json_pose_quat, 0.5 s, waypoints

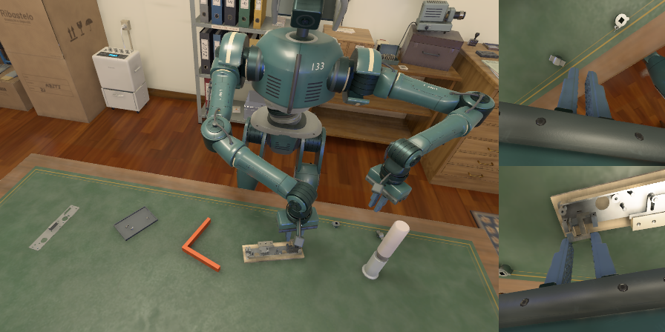R 470 70 43, -12 5 -99, 29 -95 -8, 24. L 370 301 132, 0 0 -100, -77 -64 0, 11. Base. Camera 999 -20 796, -73 -9 -68, -17 98 6
{"right": {"position": [0.470, 0.070, 0.043], "rotation": [0.032, -0.987, -0.149, 0.053], "gripper": 0.024}, "left": {"position": [0.370, 0.301, 0.132], "rotation": [0.001, 0.905, -0.426, 0.001], "gripper": 0.011}, "base": [0.000, 0.000, 0.000]}

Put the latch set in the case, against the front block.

{"right": {"position": [0.469, 0.068, 0.040], "rotation": [0.027, -0.986, -0.148, 0.065], "gripper": 0.000}}
